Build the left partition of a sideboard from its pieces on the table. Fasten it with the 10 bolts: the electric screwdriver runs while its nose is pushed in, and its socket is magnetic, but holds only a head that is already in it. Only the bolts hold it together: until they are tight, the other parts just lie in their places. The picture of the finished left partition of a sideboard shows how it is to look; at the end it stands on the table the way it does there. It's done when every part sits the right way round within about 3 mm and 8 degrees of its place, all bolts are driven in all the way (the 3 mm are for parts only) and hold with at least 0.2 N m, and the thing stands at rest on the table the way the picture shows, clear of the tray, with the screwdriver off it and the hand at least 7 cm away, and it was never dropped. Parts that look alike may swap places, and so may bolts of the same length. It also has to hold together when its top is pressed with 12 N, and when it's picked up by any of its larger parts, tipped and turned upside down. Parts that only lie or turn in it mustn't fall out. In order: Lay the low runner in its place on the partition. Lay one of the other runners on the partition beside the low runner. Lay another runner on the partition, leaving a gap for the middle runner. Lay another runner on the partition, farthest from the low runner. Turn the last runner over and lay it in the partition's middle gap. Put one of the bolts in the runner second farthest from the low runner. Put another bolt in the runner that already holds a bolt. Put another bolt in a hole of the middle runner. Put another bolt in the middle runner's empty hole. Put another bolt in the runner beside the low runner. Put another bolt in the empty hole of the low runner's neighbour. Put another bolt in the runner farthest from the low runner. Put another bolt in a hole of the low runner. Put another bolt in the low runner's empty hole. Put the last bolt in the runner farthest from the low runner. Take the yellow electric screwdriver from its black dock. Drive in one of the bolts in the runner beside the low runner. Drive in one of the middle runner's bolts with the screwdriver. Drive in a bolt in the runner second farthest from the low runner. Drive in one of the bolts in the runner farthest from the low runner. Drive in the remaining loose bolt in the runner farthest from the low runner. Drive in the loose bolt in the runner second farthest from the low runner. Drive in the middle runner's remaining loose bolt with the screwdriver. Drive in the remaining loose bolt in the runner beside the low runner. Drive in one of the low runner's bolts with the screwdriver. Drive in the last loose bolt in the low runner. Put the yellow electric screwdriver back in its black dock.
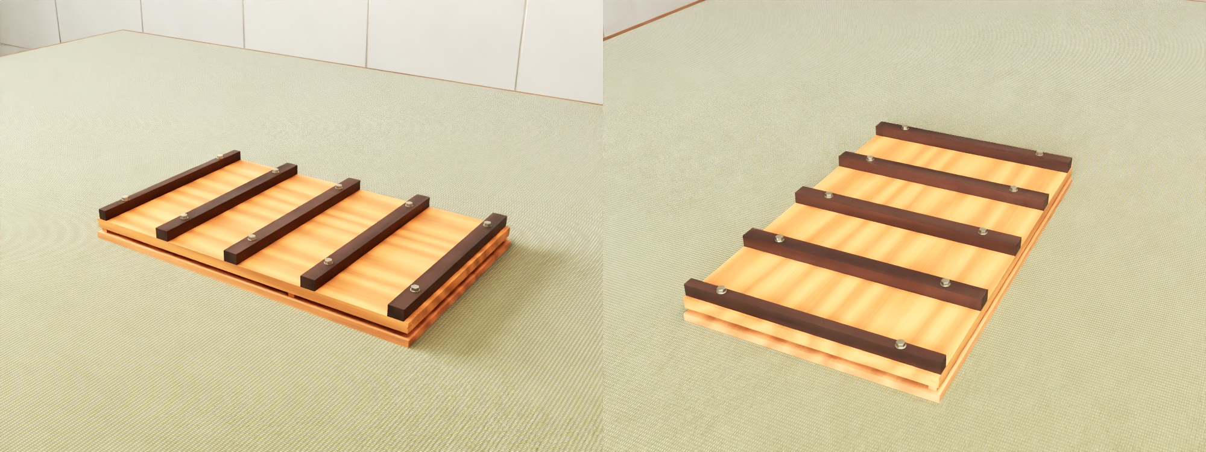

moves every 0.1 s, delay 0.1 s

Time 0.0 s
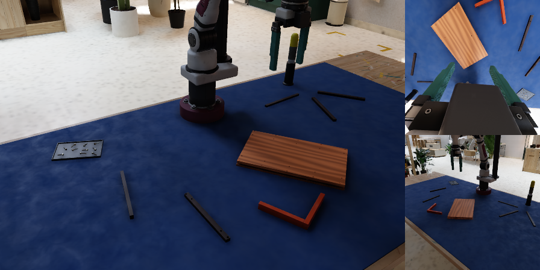C531 R557581473500600501414500449080

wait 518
R500502504
R500506509
R501512518500496500500
R501518528501492500460
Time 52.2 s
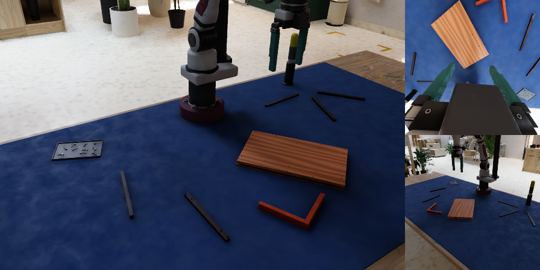C531 R557583476500600500414500449080

R501522535501488501460
R502524539501485501460
R502524540502483501500
R502524540503481501460
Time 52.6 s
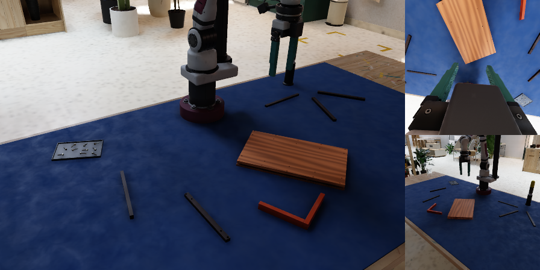C531 R558593491499600501426500433057

R503525540502480501500
R505525540502479502500
R507526540502478502500
R509526540502478501500
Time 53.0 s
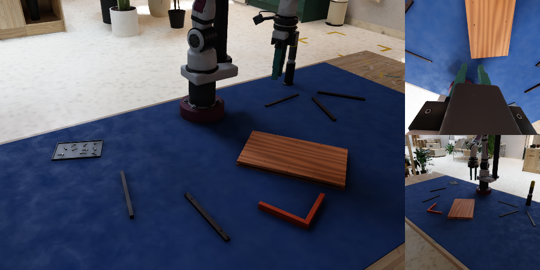C531 R559604509496600502450499414024

R511526539502478501500
R512525538502477502500
R512525538502477502500
R512525538501477501500
